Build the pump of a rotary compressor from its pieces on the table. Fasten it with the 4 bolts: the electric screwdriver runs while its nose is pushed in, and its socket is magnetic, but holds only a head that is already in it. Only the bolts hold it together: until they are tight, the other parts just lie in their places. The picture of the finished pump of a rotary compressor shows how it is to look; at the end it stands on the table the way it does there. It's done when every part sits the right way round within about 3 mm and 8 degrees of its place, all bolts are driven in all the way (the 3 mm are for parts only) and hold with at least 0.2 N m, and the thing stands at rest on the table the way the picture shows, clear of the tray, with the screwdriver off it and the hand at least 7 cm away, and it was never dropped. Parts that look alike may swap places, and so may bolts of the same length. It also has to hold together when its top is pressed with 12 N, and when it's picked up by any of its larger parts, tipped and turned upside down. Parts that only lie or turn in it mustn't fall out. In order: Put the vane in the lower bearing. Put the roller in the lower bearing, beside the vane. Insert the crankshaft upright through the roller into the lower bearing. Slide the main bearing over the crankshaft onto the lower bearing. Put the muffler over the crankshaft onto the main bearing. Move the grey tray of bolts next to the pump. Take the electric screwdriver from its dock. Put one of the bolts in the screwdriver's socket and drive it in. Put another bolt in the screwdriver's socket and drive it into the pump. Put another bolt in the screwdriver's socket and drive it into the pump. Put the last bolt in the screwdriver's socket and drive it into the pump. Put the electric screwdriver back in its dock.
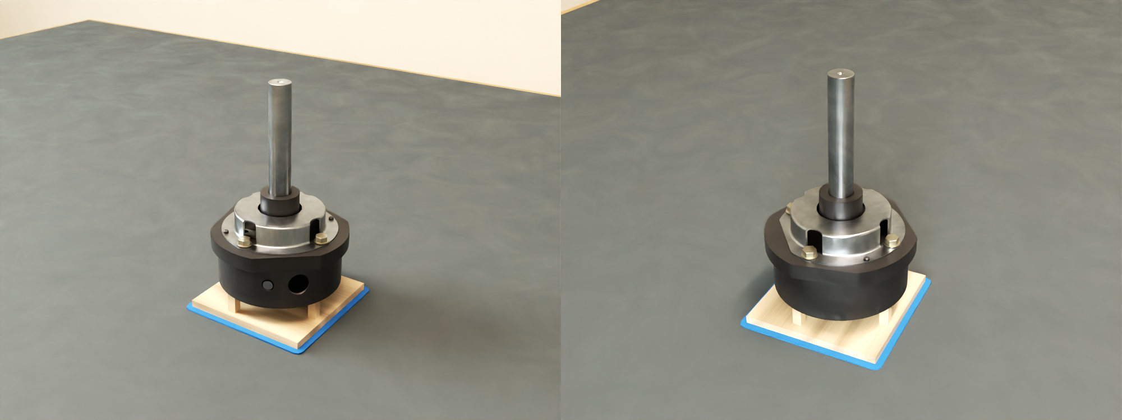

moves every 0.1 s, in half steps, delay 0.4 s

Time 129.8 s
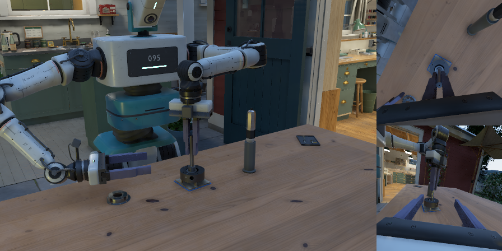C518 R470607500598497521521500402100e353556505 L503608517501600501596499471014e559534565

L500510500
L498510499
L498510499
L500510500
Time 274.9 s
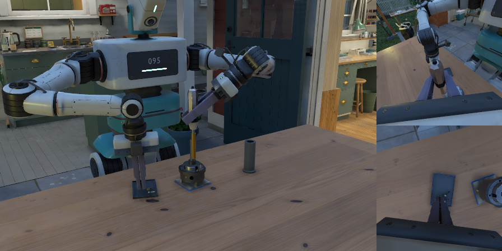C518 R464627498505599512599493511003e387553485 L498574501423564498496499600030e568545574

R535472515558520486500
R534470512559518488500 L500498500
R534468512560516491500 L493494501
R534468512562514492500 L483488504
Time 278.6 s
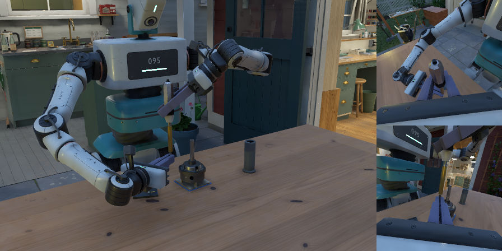C518 R487606505543506590590500457003e403578490 L479570504423564498496499600030e566543571

L501512503
L502512501
L502514501
L499514502
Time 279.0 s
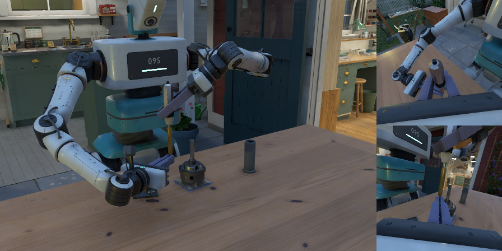C518 R487606505543506590590500457003e403578490 L479571504423564497496500600030e566543571

L499514502
L499516502
L499516502
hold
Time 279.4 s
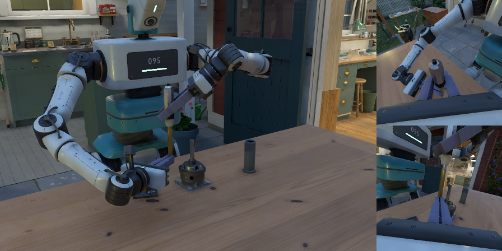C518 R487606505543507590590500457003e403577490 L480572504423564497496500600030e566544571

hold
R500498500500500500504 L500498500500500500500
hold
L500504500
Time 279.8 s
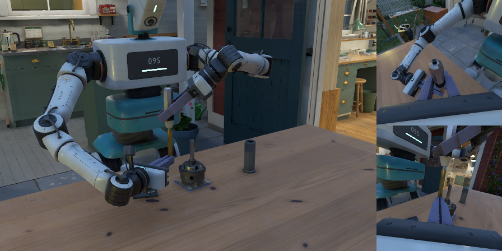C518 R487607505543507590590500457004e403578490 L479573504423564497496500600030e566545571

R499500502502500501504
hold
hold
R500498500
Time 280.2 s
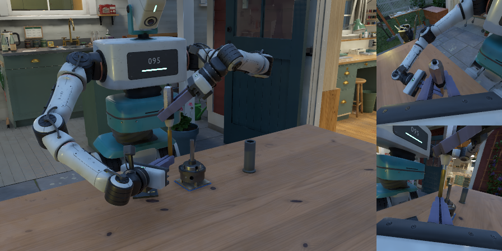C518 R487606505544507590590500456003e403577490 L479572504423564497496500600030e566544571

hold
hold
hold
hold
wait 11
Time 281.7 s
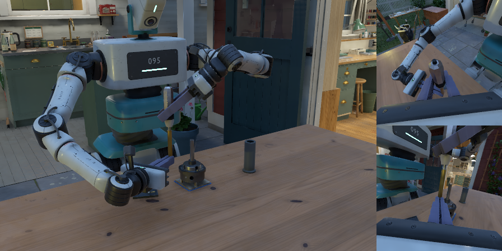C518 R487607505544507590590500456003e403578490 L479573504423564497496500600030e566545571

hold
hold
R500498500501500498515
R500498500501500498512 L499504502501500498500
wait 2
R498502499499500502540
R497502497499500502540 L502496501
R496502494500500500540 L500494504
R492500488500500500540 L503494514
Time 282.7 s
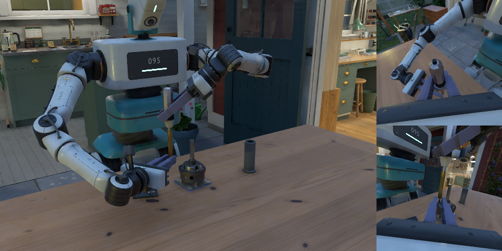C518 R487606505544506590590499456015e403578490 L479574504424565497496500600030e566545571

R488498482500500500540 L506496527
R482498475500500500540 L509496541
R475498472500500500540 L515498552502502501500
R473498476501500498529 L524502556
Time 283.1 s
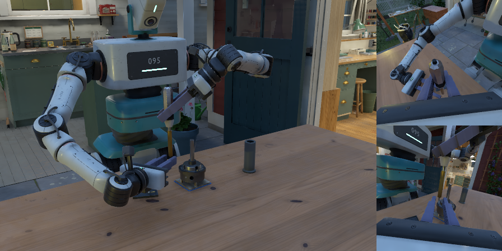C518 R486606504544506590590500456034e403577490 L479573505424564497496500600030e566544571

R474498478 L536504554
R481498483 L538508544
R487498490 L537512531
R493500495 L531514520
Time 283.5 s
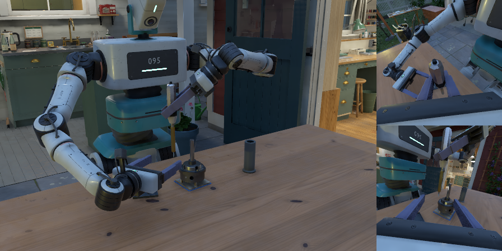C518 R482606498544506590590499456100e403577489 L482573514424564498496499600030e571545578

L524516510500500500500
L513522505
L506524502
L500522500
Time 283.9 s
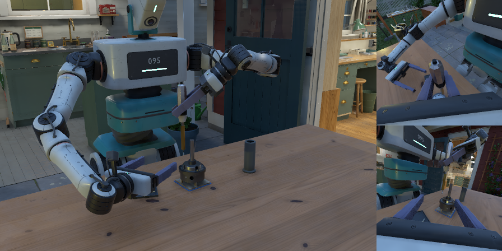C518 R478606495544506590590499456101e403576489 L491576523423564498497499600030e578547589

L500518500
L499512502
L500506500
L500502500
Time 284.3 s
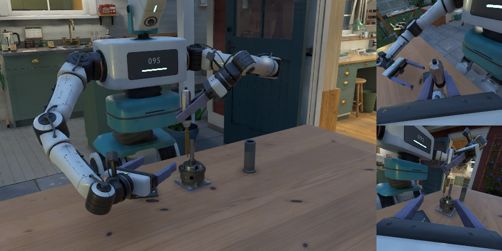C518 R478606495544506590590499456101e403576489 L493580524423564498496499600030e579549591

hold
L500500500
hold
hold
